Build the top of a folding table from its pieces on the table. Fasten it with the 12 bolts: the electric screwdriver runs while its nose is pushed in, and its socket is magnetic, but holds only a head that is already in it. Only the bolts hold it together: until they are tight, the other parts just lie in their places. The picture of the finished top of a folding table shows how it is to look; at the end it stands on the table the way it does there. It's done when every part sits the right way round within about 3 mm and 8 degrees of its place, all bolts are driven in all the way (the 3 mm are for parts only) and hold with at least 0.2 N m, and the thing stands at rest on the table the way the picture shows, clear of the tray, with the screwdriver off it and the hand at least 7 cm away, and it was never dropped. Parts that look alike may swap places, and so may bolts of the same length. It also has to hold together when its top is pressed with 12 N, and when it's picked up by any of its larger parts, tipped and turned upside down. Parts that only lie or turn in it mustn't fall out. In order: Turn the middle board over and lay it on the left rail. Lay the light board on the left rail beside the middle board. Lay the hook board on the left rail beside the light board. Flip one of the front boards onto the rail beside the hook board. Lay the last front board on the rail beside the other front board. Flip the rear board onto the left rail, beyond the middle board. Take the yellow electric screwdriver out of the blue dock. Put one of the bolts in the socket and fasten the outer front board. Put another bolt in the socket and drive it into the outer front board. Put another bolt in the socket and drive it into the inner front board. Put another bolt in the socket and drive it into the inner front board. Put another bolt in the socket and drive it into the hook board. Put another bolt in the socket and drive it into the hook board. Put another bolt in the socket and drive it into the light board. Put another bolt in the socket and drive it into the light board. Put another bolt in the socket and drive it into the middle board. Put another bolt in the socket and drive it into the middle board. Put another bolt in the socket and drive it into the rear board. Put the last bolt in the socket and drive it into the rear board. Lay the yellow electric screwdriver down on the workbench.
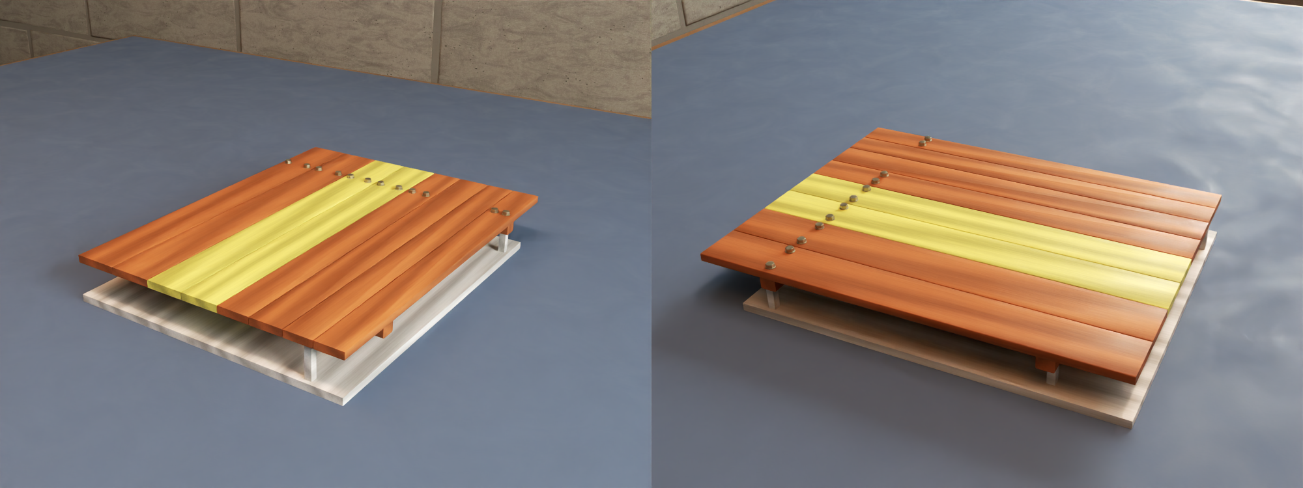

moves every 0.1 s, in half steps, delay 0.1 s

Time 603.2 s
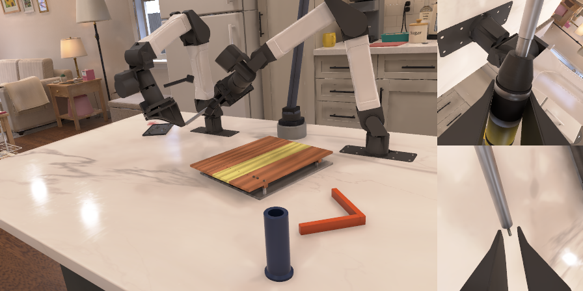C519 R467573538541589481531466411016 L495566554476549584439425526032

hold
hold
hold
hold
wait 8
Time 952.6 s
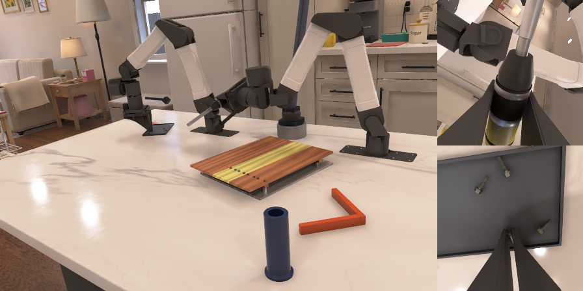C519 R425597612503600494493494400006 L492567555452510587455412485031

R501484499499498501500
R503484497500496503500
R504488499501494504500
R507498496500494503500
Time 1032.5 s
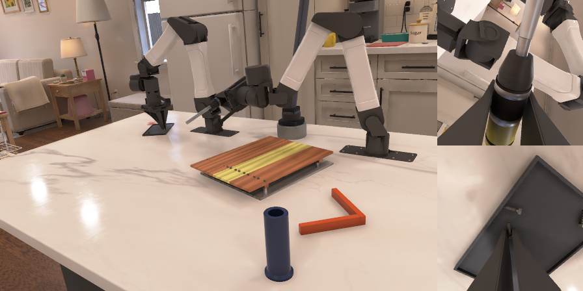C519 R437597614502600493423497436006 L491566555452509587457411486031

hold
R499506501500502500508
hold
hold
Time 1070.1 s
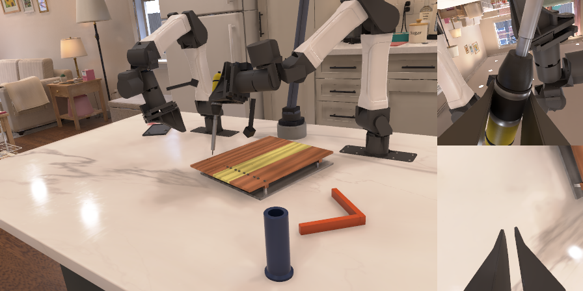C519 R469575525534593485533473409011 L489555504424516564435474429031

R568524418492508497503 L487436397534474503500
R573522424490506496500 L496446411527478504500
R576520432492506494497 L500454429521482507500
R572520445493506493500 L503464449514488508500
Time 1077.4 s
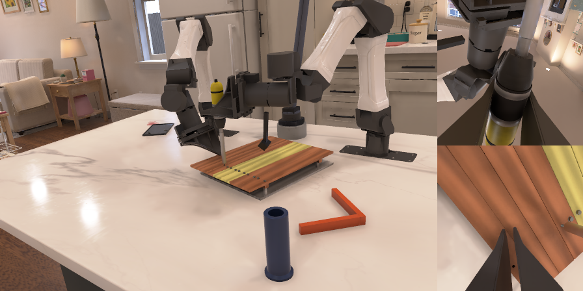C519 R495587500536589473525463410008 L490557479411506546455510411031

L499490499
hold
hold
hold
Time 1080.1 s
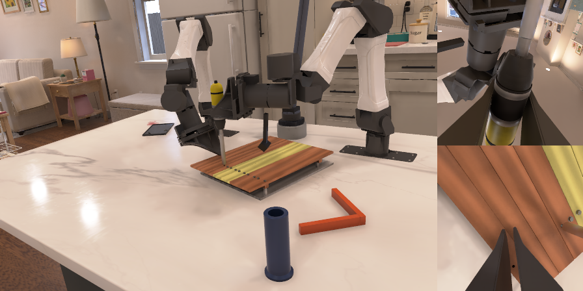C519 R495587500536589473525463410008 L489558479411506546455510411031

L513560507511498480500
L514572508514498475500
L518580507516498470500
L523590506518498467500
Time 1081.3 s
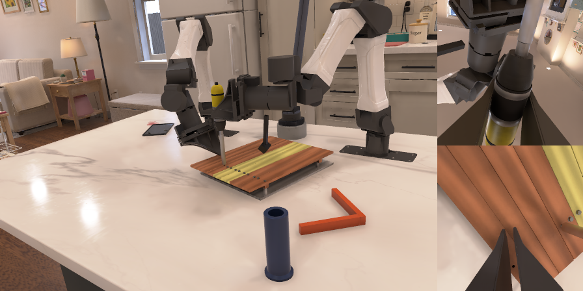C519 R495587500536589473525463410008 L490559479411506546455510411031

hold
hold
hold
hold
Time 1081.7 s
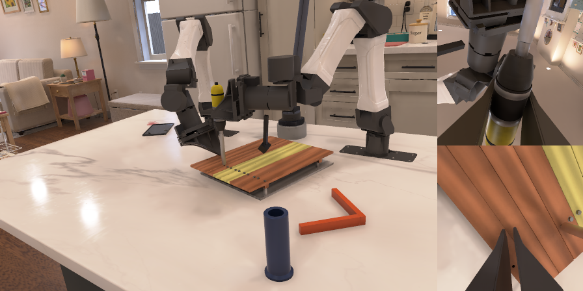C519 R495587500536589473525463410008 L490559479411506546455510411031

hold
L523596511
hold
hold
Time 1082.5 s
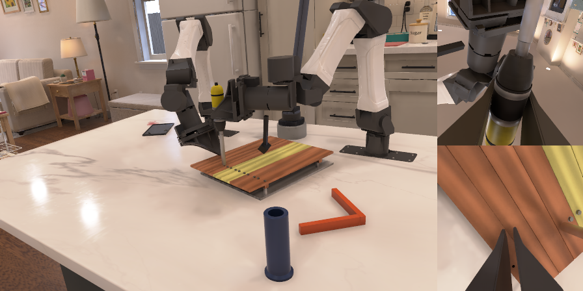C519 R495587500536589473525463410008 L490559479411506546455510411031

hold
hold
hold
hold
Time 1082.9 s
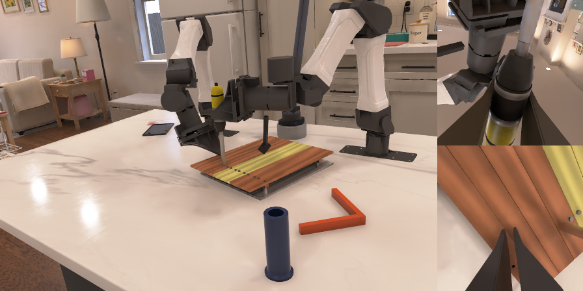C519 R495587500536589473525463410008 L489559479411506546455510411031

hold
L524596510
hold
L523596511518498465500
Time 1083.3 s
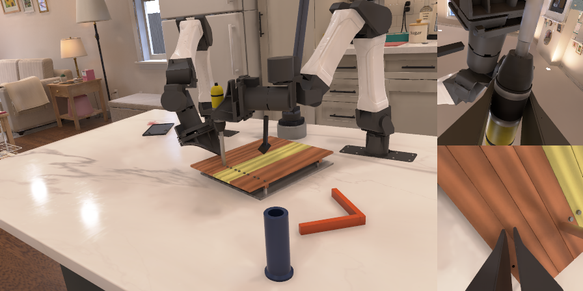C519 R495587500536589473525463410008 L489560479411506546455510411031

hold
hold
L524596510
hold
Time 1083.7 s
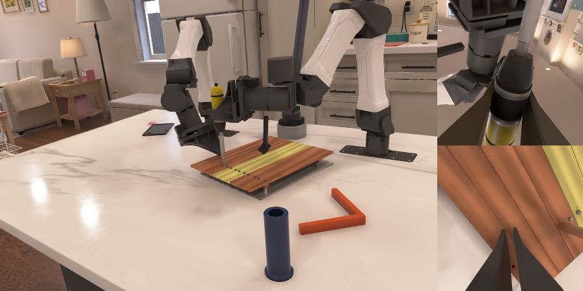C519 R495587500536589473525463410008 L489560479411507546455510411031

hold
hold
L524598510
hold
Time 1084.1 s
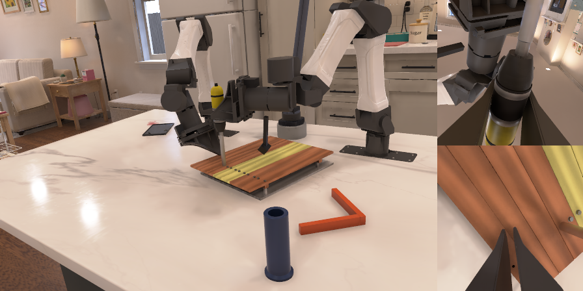C519 R495587500536589473525463410008 L489560479411507546455510411031

L524596513
hold
L525598508
hold
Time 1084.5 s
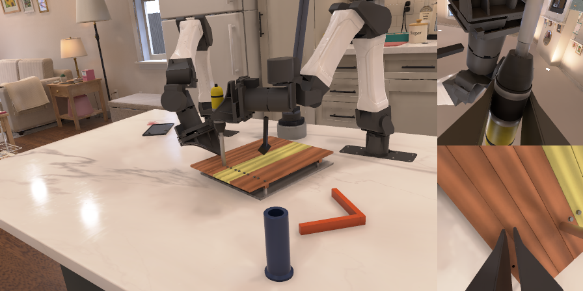C519 R495587500536589473525463410008 L489560479411507546455510411031

hold
L524598513518498465500
hold
hold
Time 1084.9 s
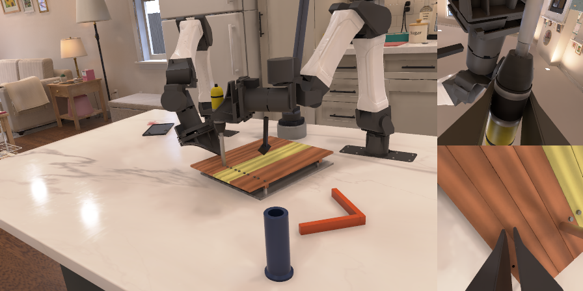C519 R495587500536589473525463410008 L489560479411507546455510411031

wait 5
L523594511
L517570508516500473500
L511544503511500483500
L506524506507500490500
L499502504500500497500
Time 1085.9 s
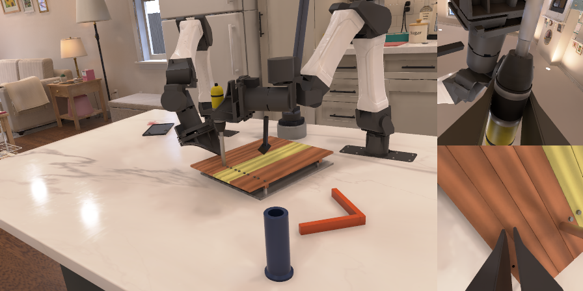C519 R495587500536589473525463410008 L489559479411506546455510412031

L496480499496500504500
L493458499493502513500
L492444497489502517500
L489432500487502521500
L487420499486502525500
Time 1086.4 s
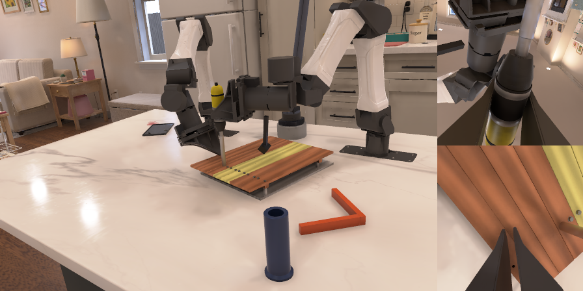C519 R495587500536589473525463410008 L489558479412505547454510412031

L489406497483502528500
L489396497480502534500
L490384496479502538500
L490386499479502538500
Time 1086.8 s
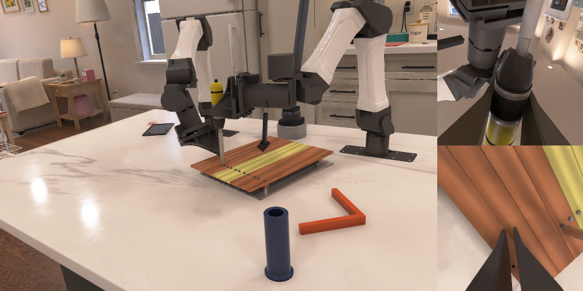C519 R495587500536589473525463410008 L489555479412502547453507412031

L493408501483502531500
L497444500490502516500
L499470501497500503500
L500480497500498497500
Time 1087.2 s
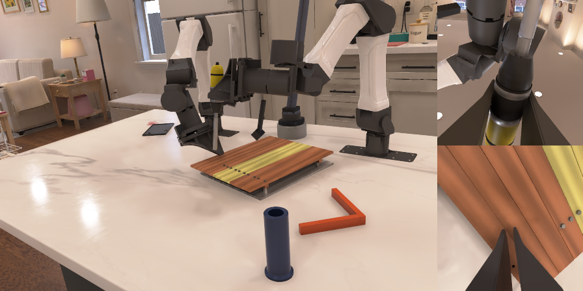C519 R495587500536589473525463410008 L488546479412498548452500412031

L499478499500498497500
L496468499
hold
L494454497490500516500
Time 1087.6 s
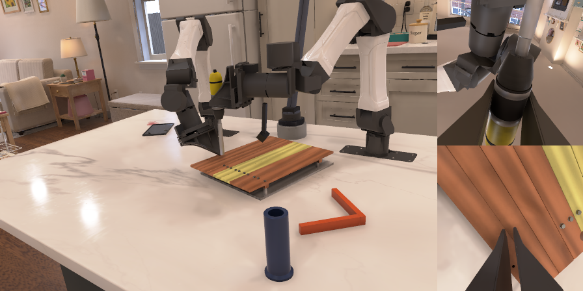C519 R495587500536589473525463410008 L489550479412504547453509412031

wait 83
L494452497
R499542516511500506500
R499536513510500504500 L493450499
R500528511508500503500 L494448497
R500518508506500503500 L494448497
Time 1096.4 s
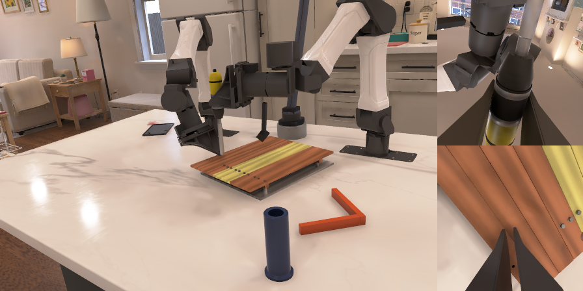C519 R495587500536589473524463411008 L489550479412504547453509412031

R499504504504500501500 L492450500492500514500
R493490507501500501500 L486452500493496513500
R483480511500500503500 L476450504494490514500
R465472518496502507500 L462450513497482514500
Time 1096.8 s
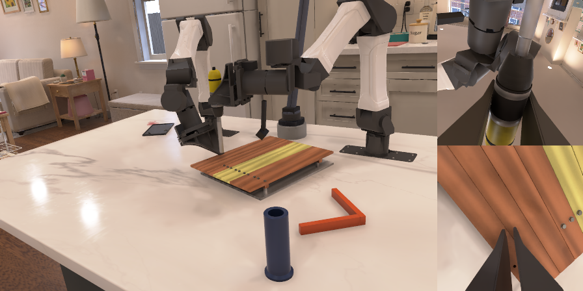C519 R494586500537589473524463410008 L488549479412505546454510412031

R445470530494504511500 L448448518501474516500
R431476544494504511500 L435444526506466514500
R421490559497504511500 L426442531510458516500
R419502569500504514505 L428442538516452516500
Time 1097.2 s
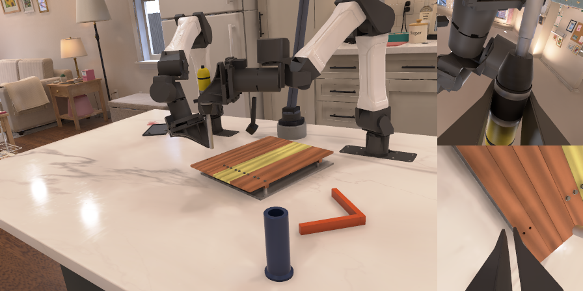C519 R485581506531590470524462411008 L480548483405505531470515406031

R419508575500504514500 L435442542518450518500
R424508579500504514500 L445438547521448521500
R425508586503506514500 L458436551523448523500
R429506591503504514500 L472432557524448527500
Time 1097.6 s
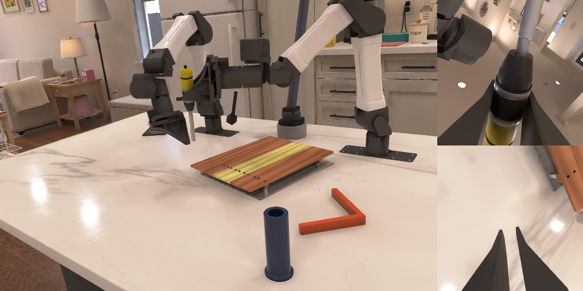C519 R468583519521592468525463410013 L469549491400505498504528404031

R435508593503504514500 L485430558524448530500
R439510598506504514500 L497432559525450531500
R445510600507504513500 L510436558525452534500
R448510603508504511500 L516438555524456533500
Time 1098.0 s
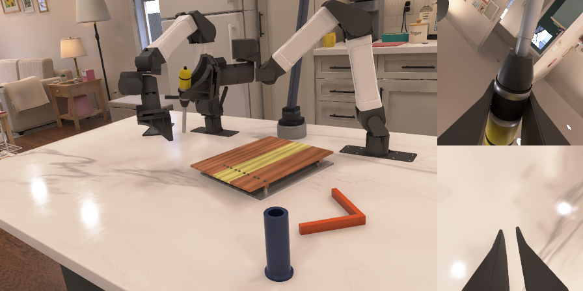C519 R455584536510594469525467409013 L467549502407505464535541416031

R453510603508504511500 L518442549521462533500
R461508605510502510500 L516442538520472531500
R468508609510502510500 L513446527516480527500
R473508612511502508500 L506448520513488524500
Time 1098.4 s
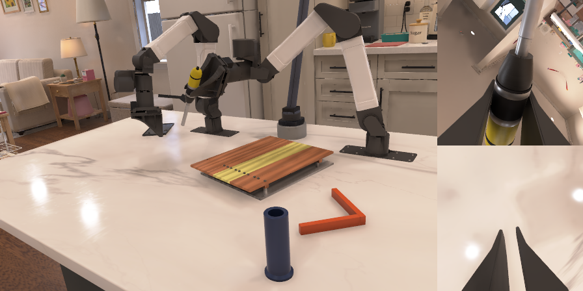C519 R444586556501596474525474407013 L472548511420503441552551432031

R479506612511502506500 L500450511
R483504610513502504500
R486504610513502504500
R492504610513502501500
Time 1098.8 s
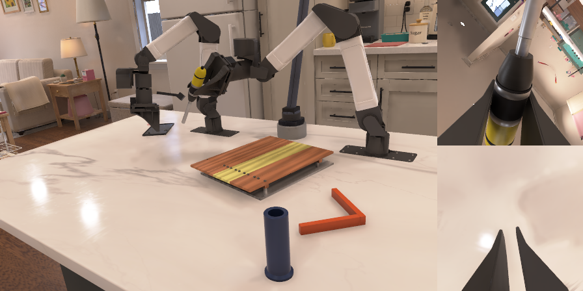C519 R438587578495598481524482405013 L474548513423503436555553436031

R500506607511502500500
R504510598510502499500
R504514583510502499500
R506520565
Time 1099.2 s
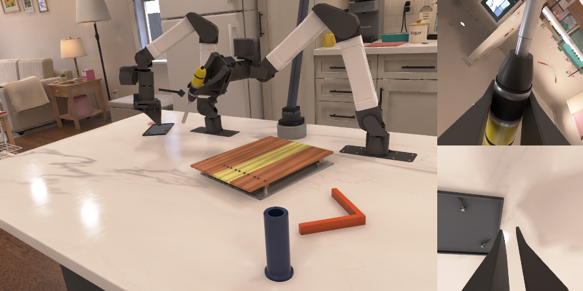C519 R437588598493599488523490403013 L474548513423503437555553436031

R506522545506500497500
R506524528
R506522514
R504516507
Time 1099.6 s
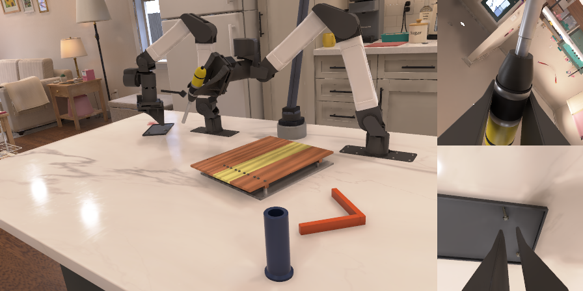C519 R438592608494600492522494403013 L474548513423503437555553436031

R501508504501500499500
hold
hold
hold
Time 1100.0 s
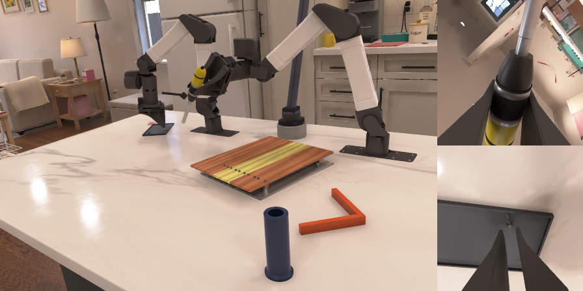C519 R438594608495600492522493403013 L474548513423503437555553436031

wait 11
R500506503
R500508500
R500512500
R501514501
R504516501500500497500
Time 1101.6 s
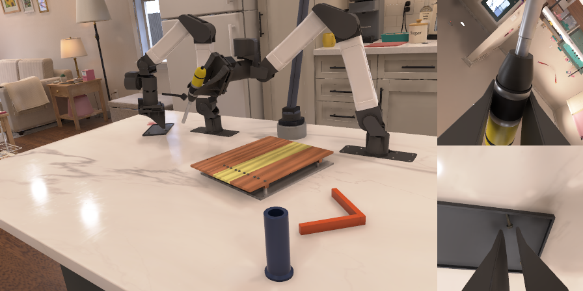C519 R438595608495600492522493403013 L474548513423503437555553436031

R503514503
R501510501
hold
R501504501
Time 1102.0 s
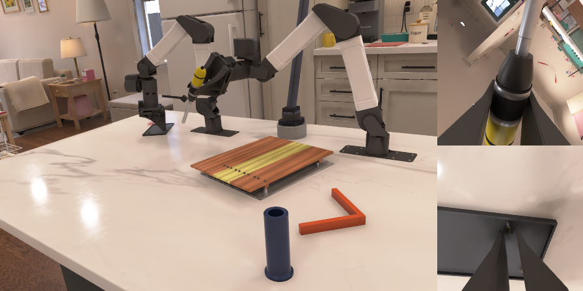C519 R438597608495600492522493403013 L474548513423503437555553436031

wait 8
R501506501
R499510501
R497510500500500500500
hold
R499506501500500500497
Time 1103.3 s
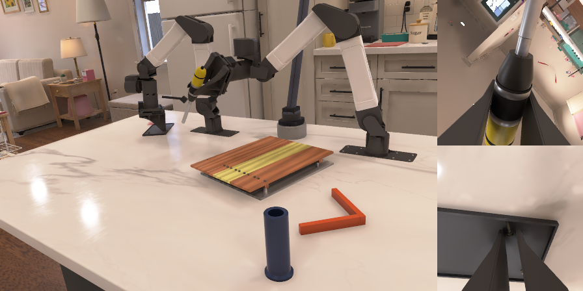C519 R438598608495600492522493403013 L474548513423503437555553436031

hold
hold
R499506499500500500497
hold
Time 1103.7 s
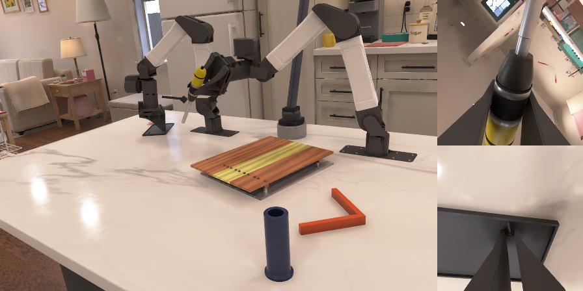C519 R438598608496600492522493403006 L474548513423503437555553436031

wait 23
R500502500
R500498500
R500492500
R499484499500498500500
R497478500500492503500
R496478501500484503500
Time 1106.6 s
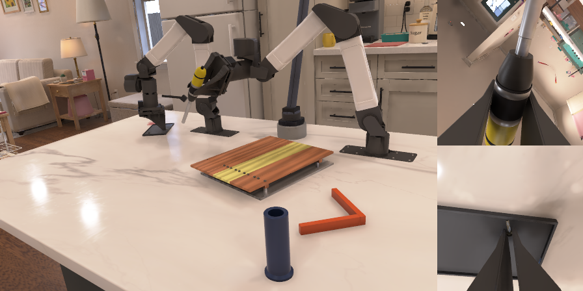C519 R438596608496600492523493403006 L474548513423503437555553436031

R492482500500472503500
R490488499499460504500
R489494497499452504500
R490500496497450503500
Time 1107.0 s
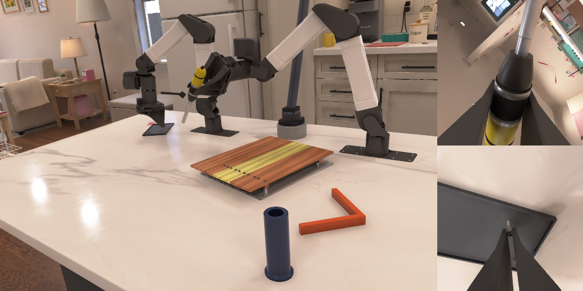C519 R437594609496599491543493410006 L474548513423503437555553436031

R490506496497456503500
R492512497497466503500
R496516496499478501500
R500520497499488499500
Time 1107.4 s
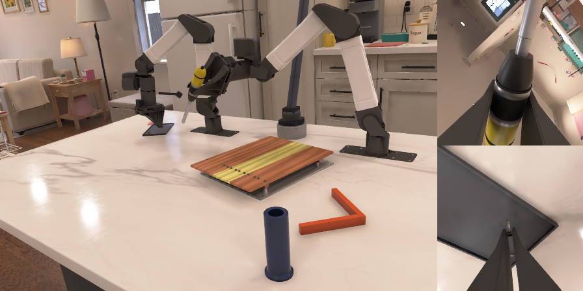C519 R435595608496599489566494425006 L474548513423503437555553436031

R503518497499494499500
R503516494
R503512494
R501508496497498500500
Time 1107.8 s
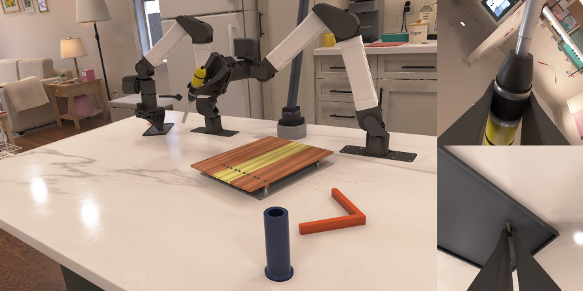C519 R435598608497599489569494428006 L474548513423503437555553436031

R500504497
hold
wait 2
R500504497499500499505
hold
